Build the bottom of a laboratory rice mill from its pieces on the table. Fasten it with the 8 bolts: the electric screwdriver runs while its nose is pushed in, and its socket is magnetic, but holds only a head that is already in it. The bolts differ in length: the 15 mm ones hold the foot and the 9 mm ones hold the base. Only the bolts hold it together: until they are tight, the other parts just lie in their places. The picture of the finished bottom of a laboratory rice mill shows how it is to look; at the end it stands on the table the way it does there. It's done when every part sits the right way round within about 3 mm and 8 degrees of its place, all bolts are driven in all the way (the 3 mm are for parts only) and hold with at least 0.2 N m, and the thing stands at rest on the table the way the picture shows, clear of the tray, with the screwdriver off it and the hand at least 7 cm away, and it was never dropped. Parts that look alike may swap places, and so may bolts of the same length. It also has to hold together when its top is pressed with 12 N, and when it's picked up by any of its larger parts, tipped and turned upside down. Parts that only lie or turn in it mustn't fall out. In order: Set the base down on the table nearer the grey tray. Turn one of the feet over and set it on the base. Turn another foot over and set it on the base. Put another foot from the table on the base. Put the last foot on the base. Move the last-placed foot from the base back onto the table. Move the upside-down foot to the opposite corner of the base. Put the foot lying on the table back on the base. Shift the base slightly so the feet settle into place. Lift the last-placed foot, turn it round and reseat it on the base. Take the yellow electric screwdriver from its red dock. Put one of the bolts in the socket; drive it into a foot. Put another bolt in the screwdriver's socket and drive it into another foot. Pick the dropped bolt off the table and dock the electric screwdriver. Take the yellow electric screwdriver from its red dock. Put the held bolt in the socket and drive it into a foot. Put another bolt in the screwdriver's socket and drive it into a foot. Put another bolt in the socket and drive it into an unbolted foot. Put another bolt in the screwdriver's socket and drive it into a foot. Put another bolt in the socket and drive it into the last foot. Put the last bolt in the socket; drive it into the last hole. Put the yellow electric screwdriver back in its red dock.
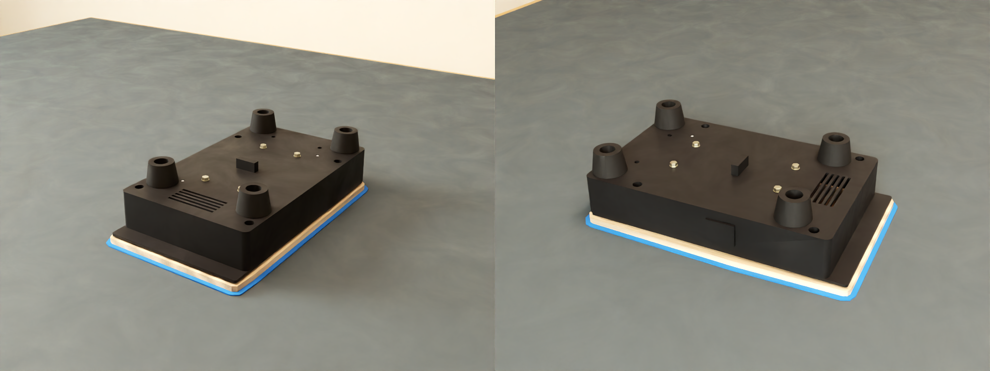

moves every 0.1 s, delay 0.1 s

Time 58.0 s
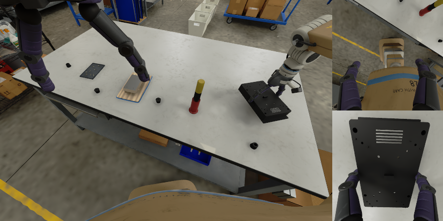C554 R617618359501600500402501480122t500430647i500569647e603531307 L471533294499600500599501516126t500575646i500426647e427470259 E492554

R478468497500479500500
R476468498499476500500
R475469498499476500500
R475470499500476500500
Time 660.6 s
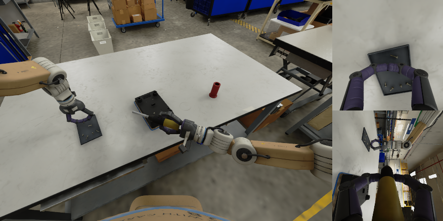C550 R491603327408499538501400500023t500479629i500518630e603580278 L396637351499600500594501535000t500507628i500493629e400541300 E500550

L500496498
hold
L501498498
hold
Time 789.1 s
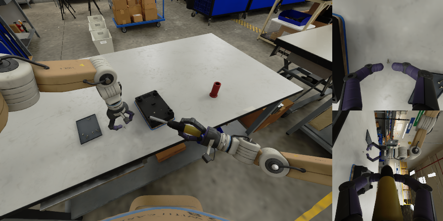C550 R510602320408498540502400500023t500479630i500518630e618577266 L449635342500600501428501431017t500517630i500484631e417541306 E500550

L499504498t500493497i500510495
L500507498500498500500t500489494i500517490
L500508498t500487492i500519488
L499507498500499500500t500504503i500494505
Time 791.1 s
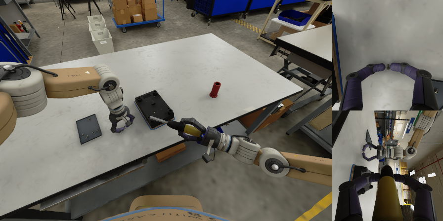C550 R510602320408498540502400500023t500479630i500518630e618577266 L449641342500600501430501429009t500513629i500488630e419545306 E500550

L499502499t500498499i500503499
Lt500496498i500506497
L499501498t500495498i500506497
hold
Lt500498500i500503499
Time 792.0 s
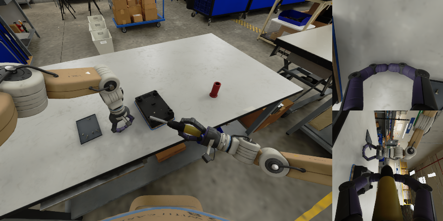C550 R510602320408498540502400500023t500479630i500518630e618577266 L449642342500600501430500429000t500509627i500493628e420546306 E500550

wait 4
Li500501500
Ri500472482
hold
L499500498
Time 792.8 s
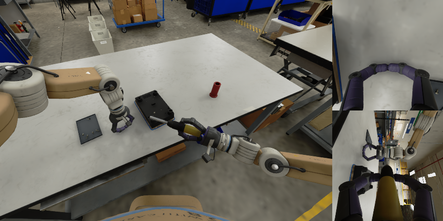C550 R510602320408498540502400500023t500479630i500518630e618577266 L449642342500600501430500429000t500509628i500493628e420546306 E500550

L500497498
L500495499t500498501i500502500
L500491499t500498500
L499487498t500497499i500503499
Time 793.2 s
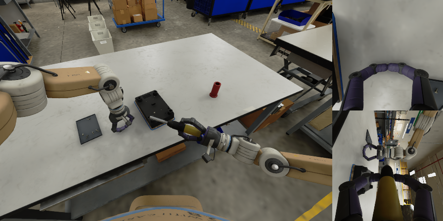C550 R510602320408498540502400500023t500479630i500518630e618577266 L449641342500600501430501429000t500508629i500493629e419545305 E500550

L499485498t500497498i500505498
L500485499t500496498
L500489499i500507497
Lt500495497i500507496
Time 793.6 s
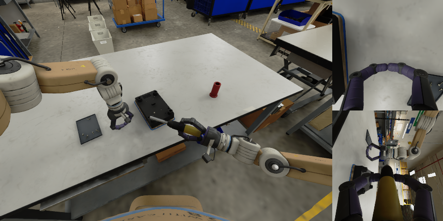C550 R510602320408498540502400500023t500479630i500518630e618577266 L449635342500600501430501429000t500507629i500493630e418542306 E500550

L499498498t500494497i500509495
Lt500494496
Lt500493496i500510494
Li500511493
Lt500493495i500512492
Lt500492495i500513492
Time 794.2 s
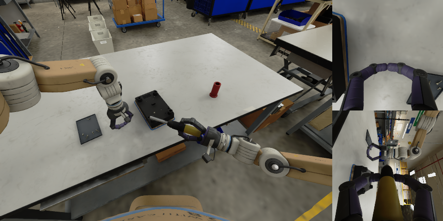C550 R510602320408498540502400500023t500479630i500518630e618577266 L449634342500600501430501429000t500506629i500493630e418541306 E500550

Lt500492494i500513491
Lt500491494i500514491
Li500515490
Lt500490493
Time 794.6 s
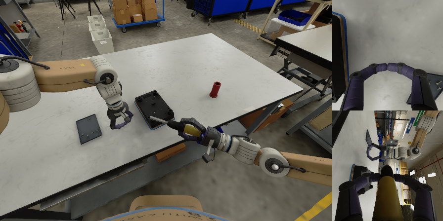C550 R510602320408498540502400500023t500479630i500518630e618577266 L449635342500600501430501429000t500506629i500493630e418541306 E500550

Li500516489
Lt500490492i500517488
Lt500489492
Li500518488
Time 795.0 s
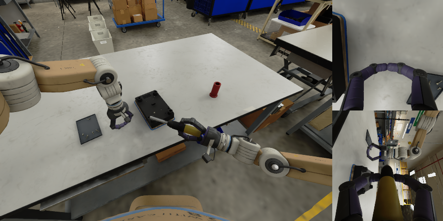C550 R510602320408498540502400500023t500479630i500518630e618577266 L449635342500600501430501429000t500506629i500493630e418541306 E500550

hold
Li500517488
hold
Li500516489
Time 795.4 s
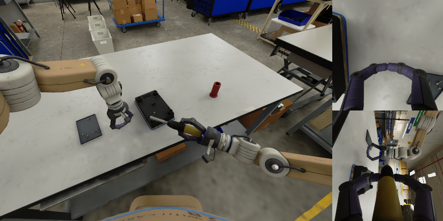C550 R510602320408498540502400500023t500479630i500518630e618577266 L449635342500600501430501429000t500506629i500494630e418541306 E500550

Lt500492494i500513492
Lt500494496i500509495
Lt500497497i500505497
Lt500498498i500503498
Lt500497498i500504498
Lt500496497i500505497
hold
Lt500495497i500506496
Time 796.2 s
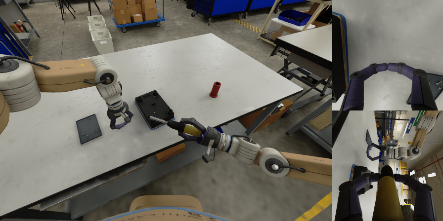C550 R510602320408498540502400500023t500479630i500518630e618577266 L449635342500600501430501429000t500507629i500494630e418541306 E500550

Li500507496
Lt500494496i500508495
Lt500497498i500504498
hold
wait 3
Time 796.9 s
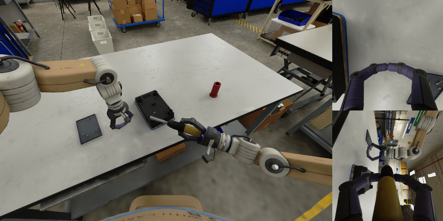C550 R510602320408498540502400500023t500479630i500518630e618577266 L449635342500600501430501429000t500506629i500494630e418541306 E500550

hold
hold
hold
hold
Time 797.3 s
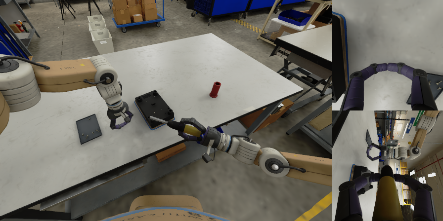C550 R510602320408498540502400500023t500479630i500518630e618577266 L449635342500600501430501429000t500506629i500494630e418541306 E500550

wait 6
Lt500497498
hold
hold
hold
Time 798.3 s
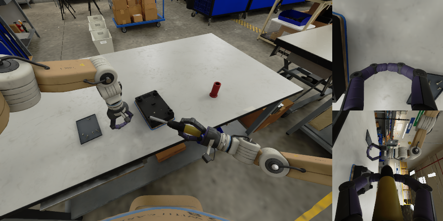C550 R510602320408498540502400500023t500479630i500518630e618577266 L449635342500600501430501429000t500506629i500494630e418541306 E500550

Li500503499
hold
hold
Lt500497498
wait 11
R497498500 L499497499
R493498501 L499495499
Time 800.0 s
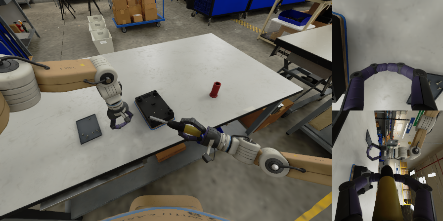C550 R510602320408498540502400500023t500479630i500518630e618577266 L449634342500600501430501429000t500506629i500494630e418541306 E500550

R486499504 L499491499
R477499507 L499487499500501500500
R470498510500501500500 L499485499500505500500
R464498512 L500483499500511500500
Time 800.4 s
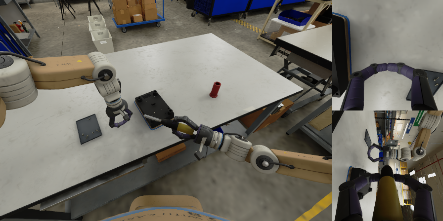C550 R502602322408498540502400500023t500479630i500518630e613580269 L449631342500600501429501430000t500506629i500494630e417539306 E500550

R463499513500501500500 L500483499500518500500
R467499512 L499486499500523500500
R472498511500501499500 L498488499500528500500
R478499508 L498488499500530500500
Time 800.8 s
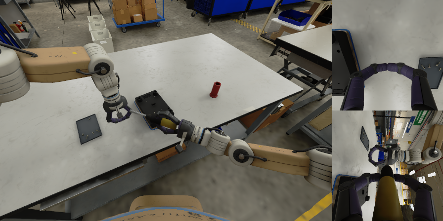C550 R488602328409497541503400500023t500479630i500518630e601585275 L449625342500600501412501453000t500506629i500494630e416534306 E500550

R483499506e483501510 L499488499500532500500
R489498504 L499489499500531500500e504486500
R492497502 L499489499500532500500
R495497501 L499489499500531500500
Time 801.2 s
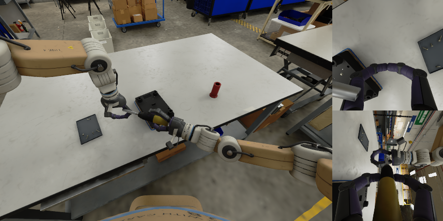C550 R481603331409498541502400500023t500479630i500518630e594586278 L448621343501600500400501499000t500506629i500494630e416530305 E500550

R498499501 L499490498500531500500
R500498501 L499488499500532500500
L499488499500532500500
L499488500501532500500
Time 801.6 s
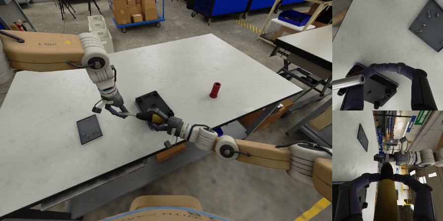C550 R480603332409498541502400500023t500479630i500518631e592586279 L447617343501600499410501544000t500506629i500494630e416525305 E500550

L498489499501532500500t500496497
Rt500520486 L499490499500532500500
L499490499500531500500
L499489499500531500500
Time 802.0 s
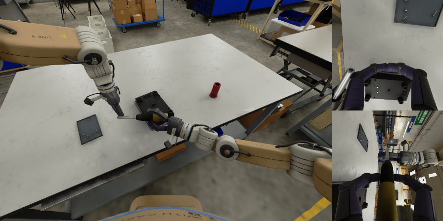C550 R480603332409498541502400500023t500479630i500519631e592586279 L447613344501600499441501580000t500506629i500494630e417520304 E500550

L499489499500532500500
Rt500519487i500471481 L499489498500531500500e501496498
L499489499501532500500
L499489500501531500500
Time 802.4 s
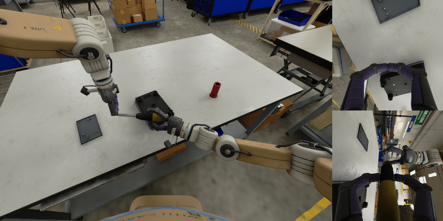C550 R480602332409498541502400500023t500479629i500519631e592585279 L446608344501600499484502599000t500506629i500494630e417515303 E500550

L499488500500530500500e504496499
L499490500500526500500
L499493499500521500500
L500494499500515500500
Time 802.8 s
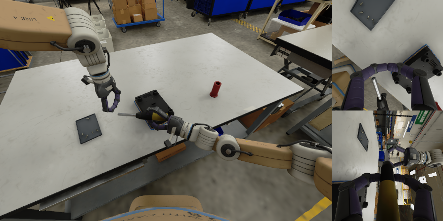C550 R480601332409498541502400500023t500479629i500519631e593585279 L446603344500600499525501597000t500506629i500494630e417512302 E500550

L500496499500508500500
L500498499500503500500
L500499498500501500500
hold
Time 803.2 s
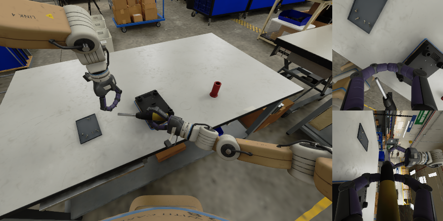C550 R480601332409498541502400500023t500479629i500519631e593585279 L446602345500600499536501593000t500506629i500494630e418510301 E500550

hold
L500498499
hold
hold
hold
hold
hold
hold
hold
hold
hold
Ri500471480
hold
hold
hold
hold
hold
hold
hold
hold
hold
hold
hold
hold
hold
hold
hold
hold
hold
hold
hold
hold
hold
hold
Rt500519488
hold
hold
hold
hold
hold
hold
hold
hold
hold
hold
hold
hold
hold
hold
hold
hold
hold
hold
hold
hold
hold
hold
hold
hold
hold
hold
hold
hold
Ri500471479
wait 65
Rt500519489
hold
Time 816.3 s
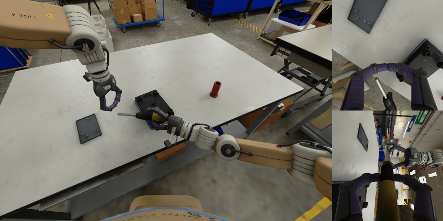C550 R480601332409498541502400500023t500479629i500519631e593585279 L446602345500600499536501593000t500506629i500494630e418510301 E500550

hold
Rt500519488
hold
hold
Ri500471479
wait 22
R501498499
R504498498
R509498498
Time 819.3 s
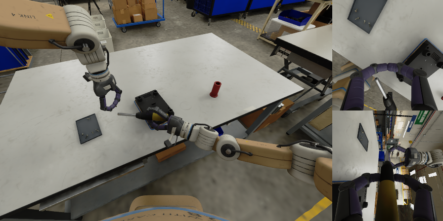C550 R480601332409498541502400500023t500478630i500518631e593585279 L446602345500600499536501593000t500506629i500494630e418510301 E500550

R515497498
R522495499500500498500
R528491502499499493500e526477503
R532486505498498489500 Le501505503
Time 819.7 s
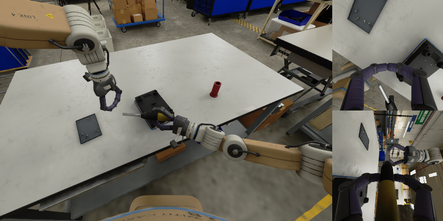C550 R485601331409499542501400500023t500478630i500518631e598584278 L446602345500600499536501593000t500506629i500494630e418510301 E500550

R535482507497497485500
R536480507496497482500
R536478508497497481500
R535479509497497481500
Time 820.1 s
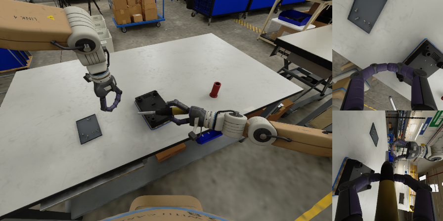C550 R501596334410520538480402504023t500478630i500518631e612568280 L446603345500600498536501593000t500506629i500494630e417512302 E500550

R533480510497496480500
R532479510498496480500
R530481509498497480500
R530481509499497480500
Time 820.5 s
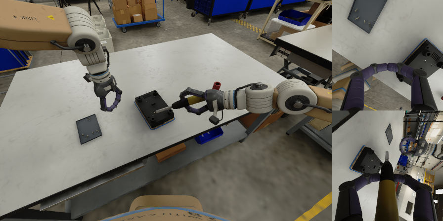C550 R516589338417546533453412506023t500479630i500518631e619549282 L446603345500600499536501593000t500506629i500494630e417512302 E500550

R529481508499497480500e495460509
R528481507499498480500
R526483506500498480500
R524484506501497480500
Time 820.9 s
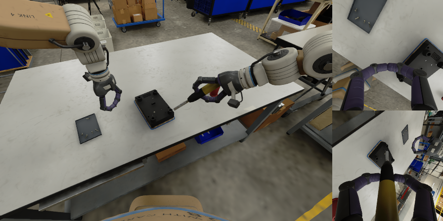C550 R529581341433568529430429505023t500479630i500518631e619532284 L446602344500600498536501593000t500506629i500494630e417511301 E500550

R523487505501497480500
R522487505501497480500
R522488505502497479500
R522490504503497480500
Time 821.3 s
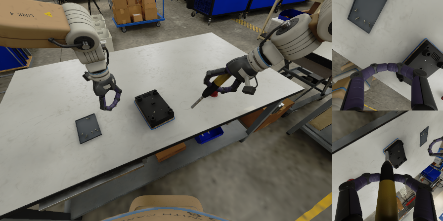C550 R541576343453584527413452500023t500479630i500518631e613519287 L446602344500600499536501593000t500506629i500494630e417511301 E500550

R522491503503497480500e480471505
R521492502503498480500e480468502
R520493501504498481500e480470500
R518496500503498484500
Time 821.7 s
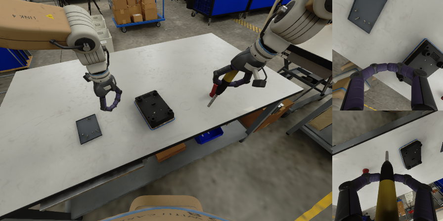C550 R551575345478593529403478495023t500479630i500518631e606509288 L446603345500600499536501593000t500506629i500494630e417512302 E500550

R513495499502498488500e486484500
R508496499502499492500
hold
hold
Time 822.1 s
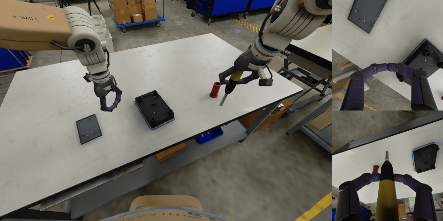C550 R557574346494594532400496492023t500479630i500518631e601502288 L446603345500600499536501593000t500506629i500494630e417512302 E500550

hold
hold
hold
B502494504
B506485512
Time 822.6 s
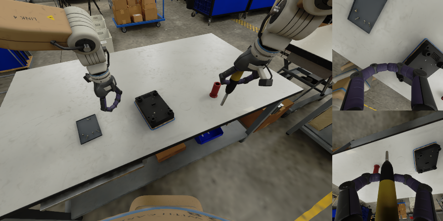C550 R557574346495594532400497492023t500479630i500518631e601502288 L446603345500600499536501593000t500506629i500494630e417512302 E500550

B510474521
B514465529
B518456537
B521449542
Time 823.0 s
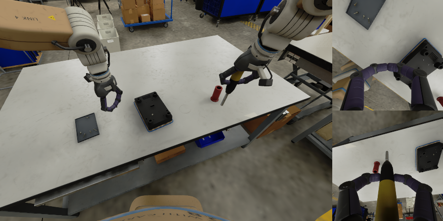C550 R558574346495594532400497492023t500479630i500518631e600502286 L446603345500600499536501593000t500506629i500494630e416512302 E500550

B523443547
B524441549
B525439550
B526438551
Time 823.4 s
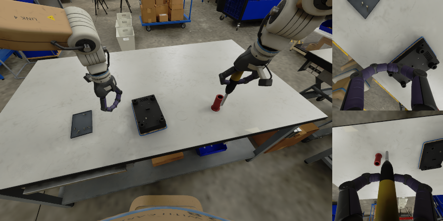C550 R557574346495594532400497492023t500479630i500518631e599502285 L446603345500600499536501593000t500506629i500494630e415512303 E500550

B525442548
B522446544
B519453539
B517460534
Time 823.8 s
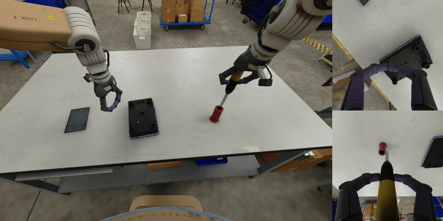C550 R557574346494595532400497492023t500479630i500518631e599502285 L445603344500600498536501593000t500506629i500494630e415512302 E500550

B512469526
B508479516
B504490508
hold
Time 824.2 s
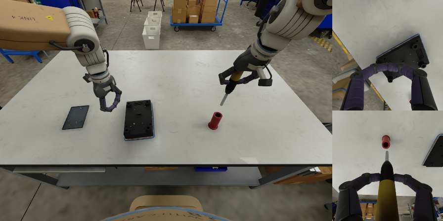C550 R557574346494594532400497492023t500479630i500518631e600502287 L445603344500600499536501593000t500506629i500494630e415512301 E500550

hold
hold
hold
hold
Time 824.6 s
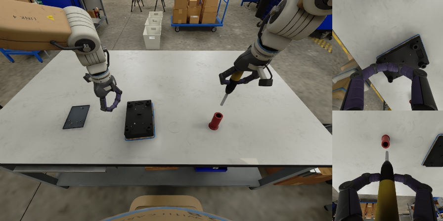C550 R557574346495594532400497492023t500479630i500518631e601502288 L446603345500600499536501593000t500506629i500494630e417512302 E500550

hold
hold
hold
hold
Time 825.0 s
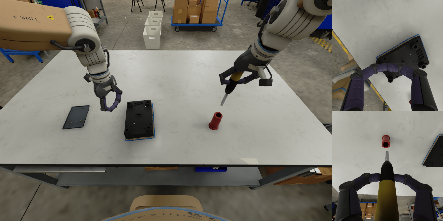C550 R557574346495594532400497492023t500479630i500518631e601502288 L446603345500600499536501593000t500506629i500494630e417512302 E500550

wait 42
R500502498
R501508497e499502502
R502516496499500499500e498502503
R501521497
